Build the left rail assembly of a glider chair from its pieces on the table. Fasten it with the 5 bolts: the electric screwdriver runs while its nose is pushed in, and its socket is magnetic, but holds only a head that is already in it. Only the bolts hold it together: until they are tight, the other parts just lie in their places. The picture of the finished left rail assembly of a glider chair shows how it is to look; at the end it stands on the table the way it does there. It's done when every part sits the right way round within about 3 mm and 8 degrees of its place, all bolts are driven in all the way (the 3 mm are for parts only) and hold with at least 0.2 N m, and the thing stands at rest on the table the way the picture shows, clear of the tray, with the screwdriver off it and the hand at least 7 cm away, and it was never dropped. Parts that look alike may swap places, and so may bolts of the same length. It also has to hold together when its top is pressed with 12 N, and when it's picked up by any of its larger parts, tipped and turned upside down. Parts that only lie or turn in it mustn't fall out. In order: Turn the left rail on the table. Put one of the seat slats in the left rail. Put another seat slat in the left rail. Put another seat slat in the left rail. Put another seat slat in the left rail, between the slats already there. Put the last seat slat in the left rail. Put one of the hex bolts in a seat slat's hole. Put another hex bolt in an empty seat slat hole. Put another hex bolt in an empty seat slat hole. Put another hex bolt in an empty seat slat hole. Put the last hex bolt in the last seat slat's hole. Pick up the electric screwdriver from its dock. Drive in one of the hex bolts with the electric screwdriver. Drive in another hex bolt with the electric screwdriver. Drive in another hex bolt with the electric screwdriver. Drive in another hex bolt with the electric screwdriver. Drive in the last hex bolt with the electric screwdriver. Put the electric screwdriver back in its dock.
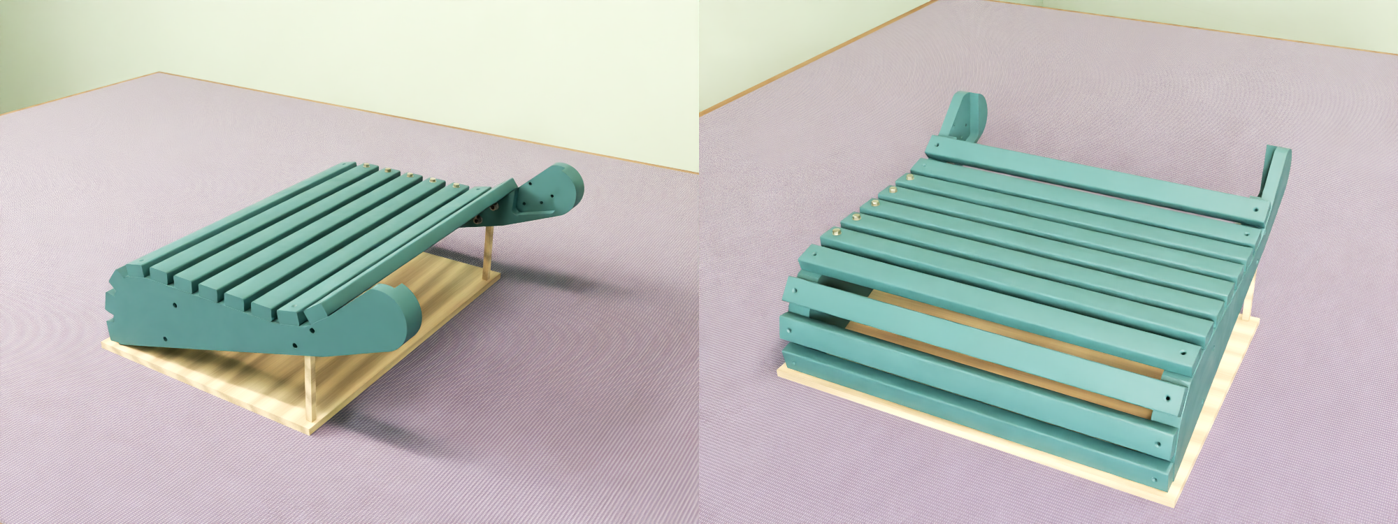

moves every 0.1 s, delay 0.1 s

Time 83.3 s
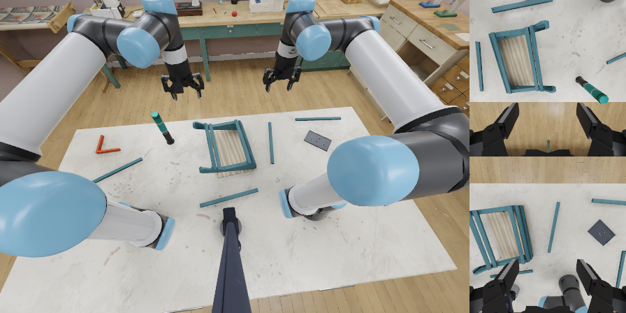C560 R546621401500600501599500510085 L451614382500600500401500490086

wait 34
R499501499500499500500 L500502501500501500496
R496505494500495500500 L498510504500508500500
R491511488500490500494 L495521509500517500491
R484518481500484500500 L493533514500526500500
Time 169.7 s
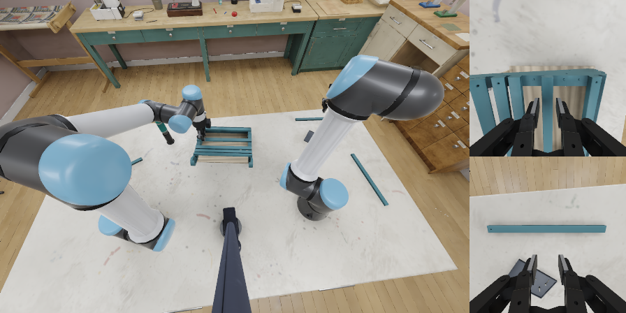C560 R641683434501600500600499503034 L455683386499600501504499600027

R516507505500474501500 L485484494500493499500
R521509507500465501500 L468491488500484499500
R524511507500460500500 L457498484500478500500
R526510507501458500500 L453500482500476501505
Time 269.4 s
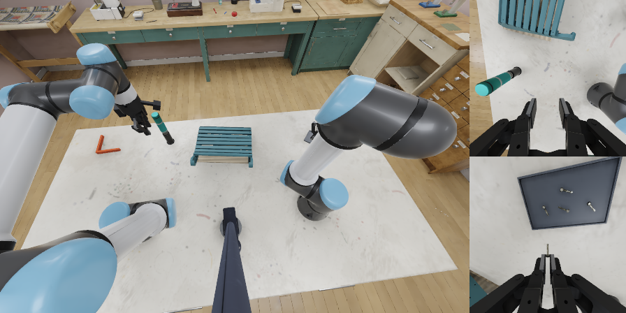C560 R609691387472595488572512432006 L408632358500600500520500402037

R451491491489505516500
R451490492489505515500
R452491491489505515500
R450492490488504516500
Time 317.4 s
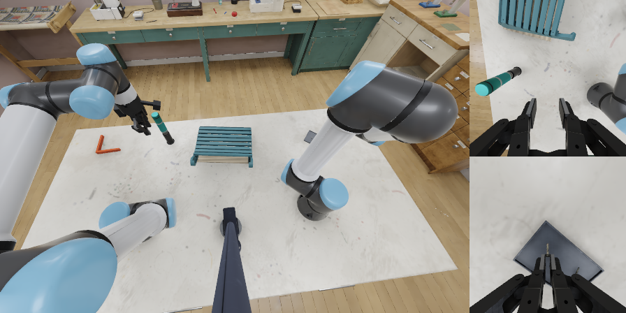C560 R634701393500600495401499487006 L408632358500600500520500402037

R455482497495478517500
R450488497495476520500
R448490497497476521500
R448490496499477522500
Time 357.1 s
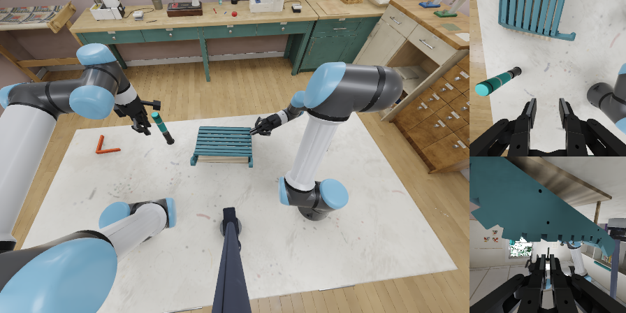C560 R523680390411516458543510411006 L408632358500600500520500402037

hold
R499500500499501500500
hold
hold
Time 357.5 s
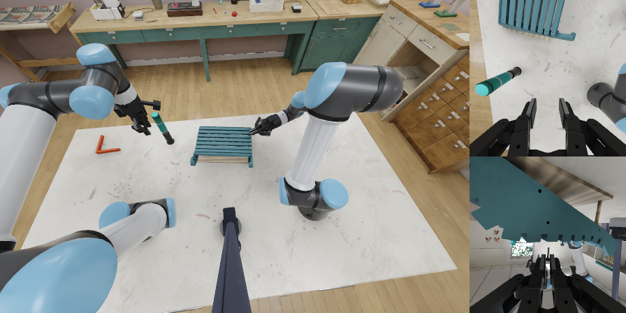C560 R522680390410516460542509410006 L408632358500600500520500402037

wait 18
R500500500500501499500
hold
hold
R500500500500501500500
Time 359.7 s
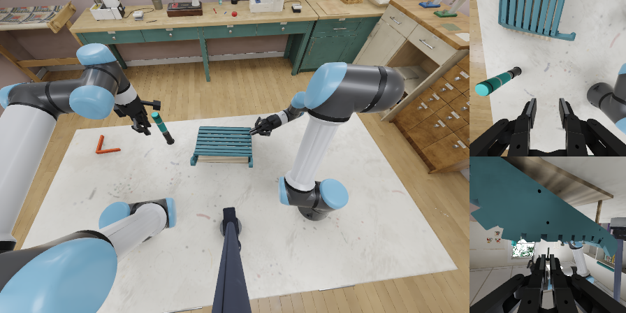C560 R522680390410517460541509409006 L408632358500600500520500402037

hold
hold
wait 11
R501499500
R503492500501500500500
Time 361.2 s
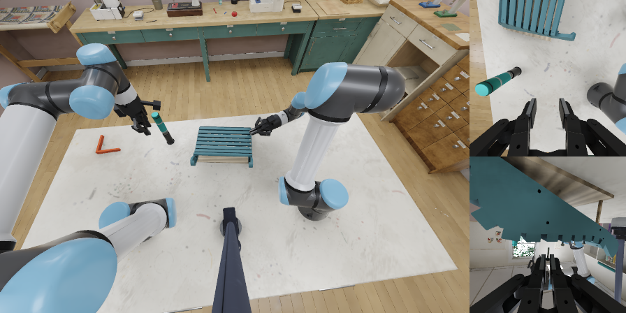C560 R522680390409517461541509409006 L408632358500600500520500402037

R508486500503500498500
R523493501508499493500
R538503502513498488500
R547509503516497486500
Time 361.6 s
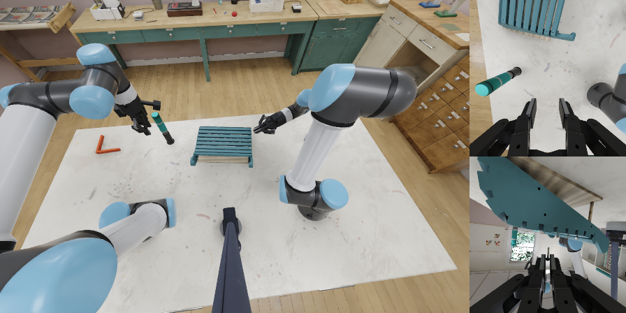C560 R530677391411526462542514410006 L408632358500600500520500402037

R549510503516496484500
R550512503516496483500
R551513502516495483500
R551514501516494483500
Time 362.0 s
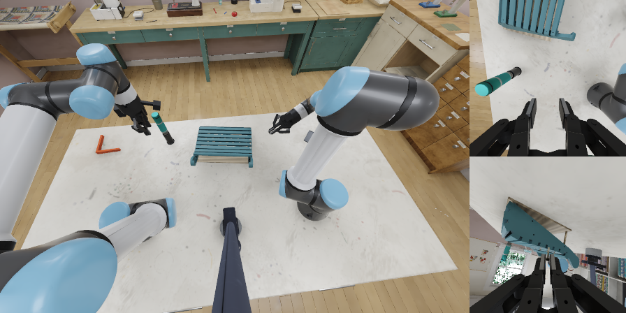C560 R552681392422553468550524417006 L408632358500600500520500402037

R551515501515494483500
R550514501515493483500
R551513501515493482500
R552512503514493482500
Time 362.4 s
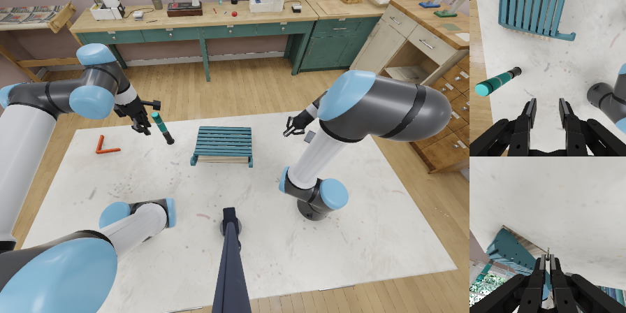C560 R574687392440576477564529428006 L408632358500600500520500402037

R551512503513492482500
R551511502513492481500
R551511501512492481500
R551511502511491481500
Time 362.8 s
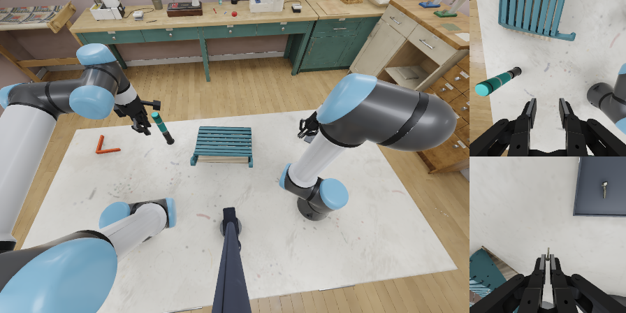C560 R596692393463592488578523441006 L408632358500600500520500402037

R551512503511491481500
R549511503510491481500
R544510503509492482500
R534512502507494486500
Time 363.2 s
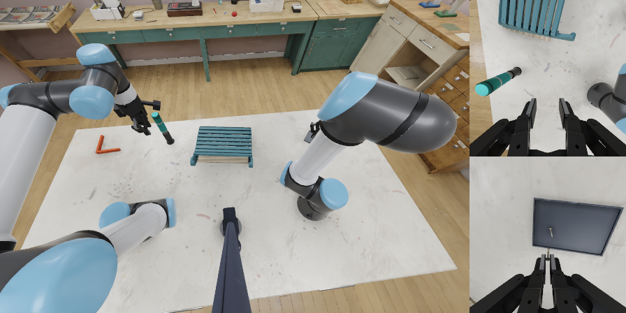C560 R618697394490599499589509455006 L408632358500600500520500402037

R524516501505496489500
R512517500
R504515500501499497500
R501510500
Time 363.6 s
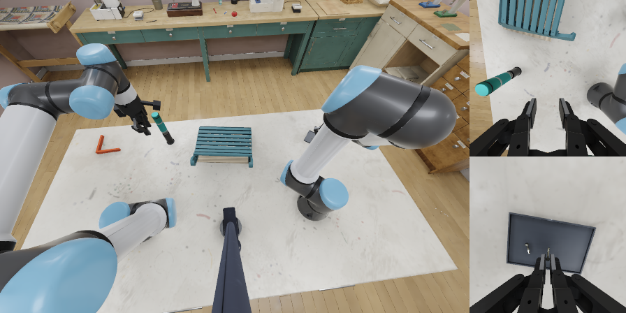C560 R627703394502600505591500459006 L408632358500600500520500402037

R500503500
hold
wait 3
R500502500
R500505500
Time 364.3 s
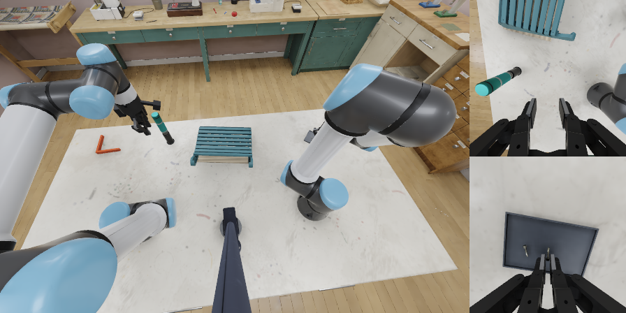C560 R627705394503600505591499460006 L408632358500600500520500402037

R500505500
R500504500
R500504501
hold
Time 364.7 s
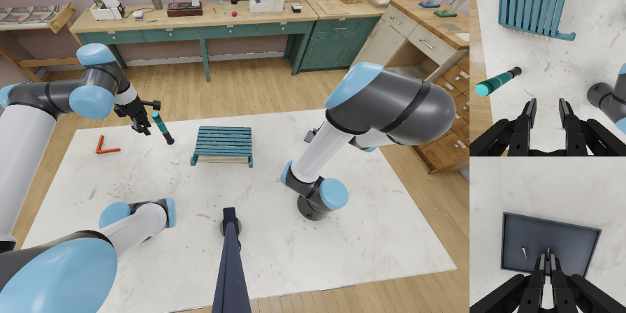C560 R627707394503600505591500460006 L408632358500600500520500402037

R500501500
R500500500
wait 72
R500500500500500500514
R500500500500500500505
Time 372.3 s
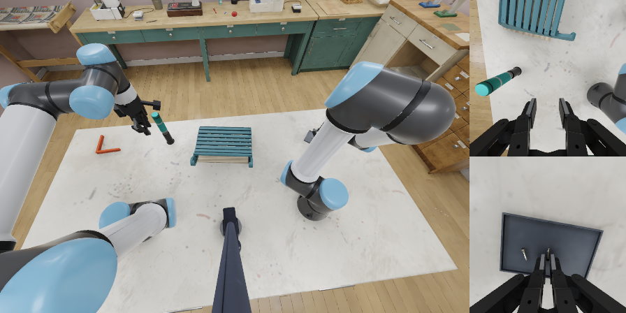C560 R627707394503600505591500460006 L408632358500600500520500402037

hold
hold
hold
R500492501
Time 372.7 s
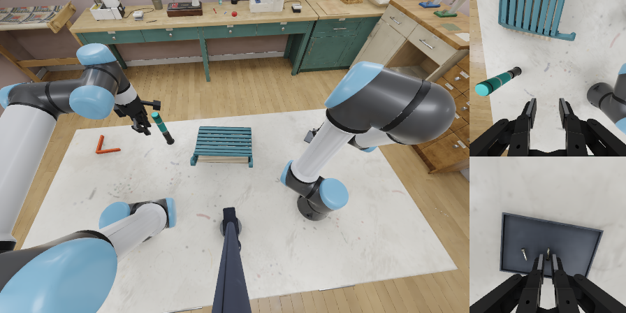C560 R627707394503600505591500460011 L408632358500600500520500402037

R501481502500500500507
R506473513499500500500
R512472526497500501511
R514475530497500502500
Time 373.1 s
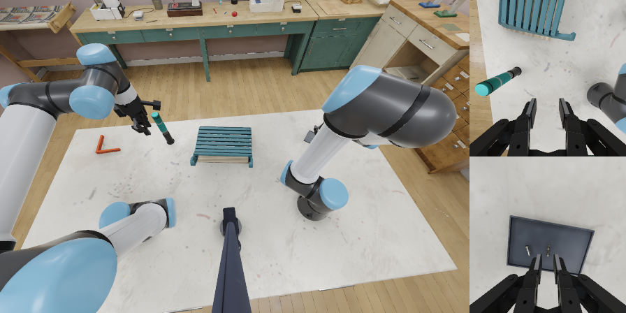C560 R628700397503600505591499460018 L408632358500600500520500402037

R513480527498500502500
R510484522498500501500
R507488516
R504494509
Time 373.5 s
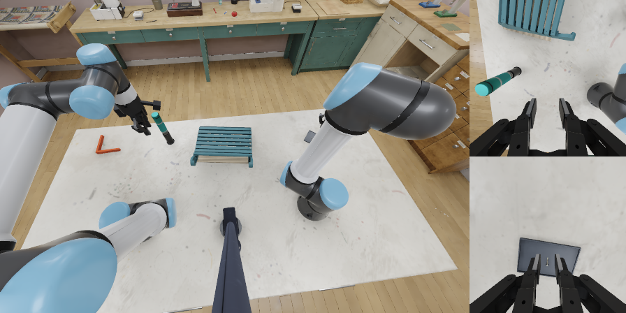C560 R633691408501600501591500460022 L408632358500600500520500402037

R501498503500500500505
hold
hold
R500500500500500500497
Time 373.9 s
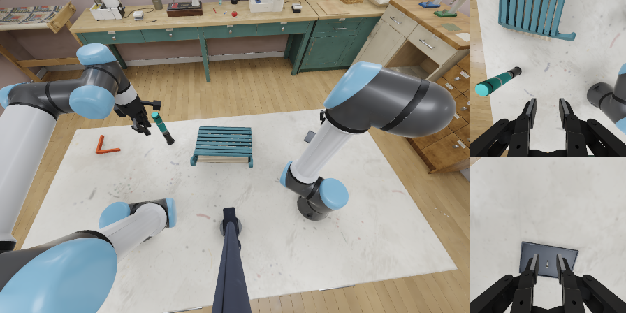C560 R634689411501600500591499460027 L408632358500600500520500402037

hold
hold
hold
hold
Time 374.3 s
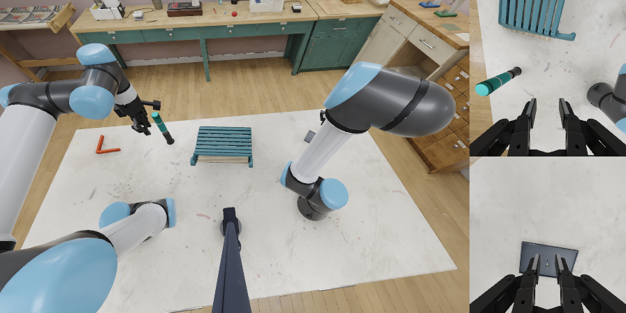C560 R634689411501600500591499460024 L408632358500600500520500402037

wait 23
R499501497500501500500
R495504489501502500500
R490506480502503500503
R486508470503504499500
R486510466503505499494
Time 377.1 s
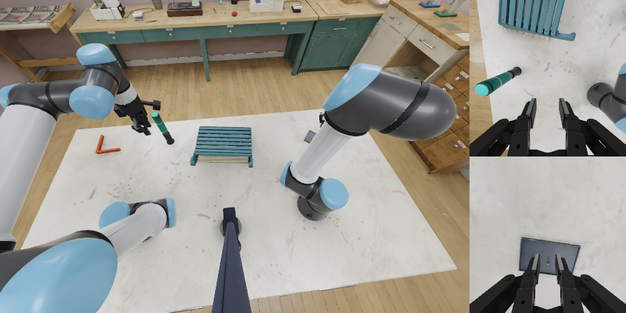C560 R632691406501600502590500457028 L408632358500600500520500402037

R488515471502504499500
R492518480501503499500
R496517490
R498513497
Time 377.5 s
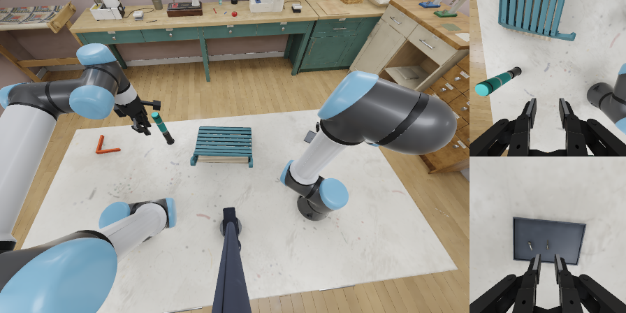C560 R627697394502600505588500452022 L408632358500600500520500402037

R499507499
hold
hold
hold
hold
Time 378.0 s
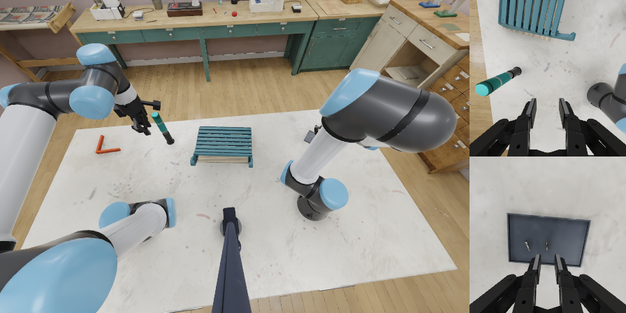C560 R626700393503600505587500451022 L408632358500600500520500402037

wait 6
R500501500500500500490
R500505500
R500509501
R499510501
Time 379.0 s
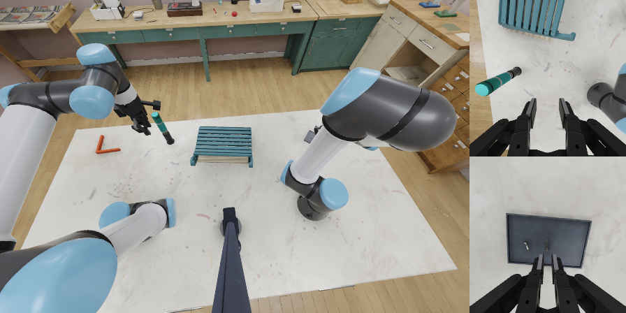C560 R626702393503600505587500451012 L408632358500600500520500402037

R499510500
R500509500
R500507500
R500505499
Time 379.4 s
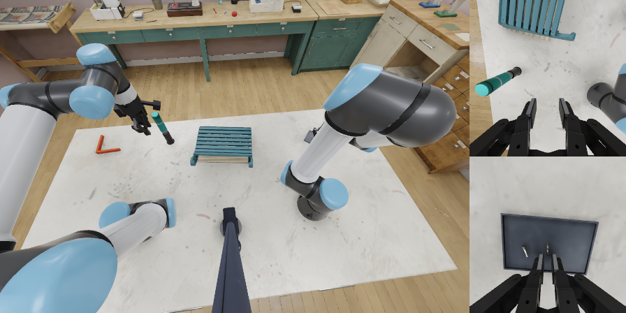C560 R626706393503600505587500451012 L408632358500600500520500402037

R500503500
hold
R500500500500499500488
hold
